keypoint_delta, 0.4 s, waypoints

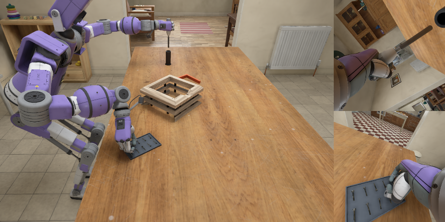R -131 620 651, 26 96 2, -11 5 -99, 3, tips 18 34 106, 19 60 108, 6 43 75, -10 40 66. L 42 364 1661, 46 4 89, -89 -4 46, 0, tips 35 -66 101, 20 -37 69, 6 -36 69, -9 -32 64. Base. Camera 638, 0 56 83, 100 -1 0

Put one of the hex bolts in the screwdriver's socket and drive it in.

R510516500502500502501500493t500500500i500500500m500500500r500500500 L499499500501501499501501499t498493495i501492488m500490488r500489485
